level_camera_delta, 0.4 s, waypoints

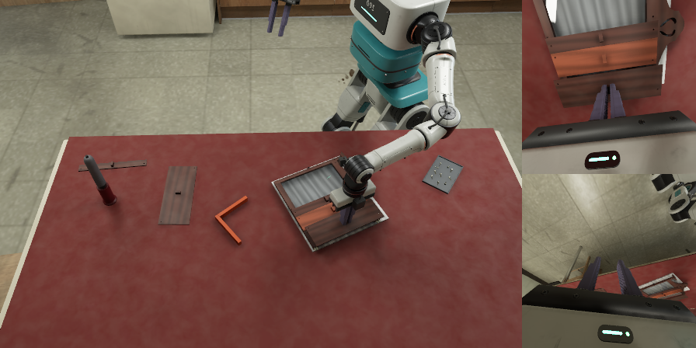R 39 995 1486, -22 91 -36, 85 0 -53, 40. L 248 1164 713, 0 100 0, 91 0 42, 7. Base. Camera 1235, -1 79 61, 100 2 0

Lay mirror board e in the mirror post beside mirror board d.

R500500499500500500500 L499503500500500500493 B500500500
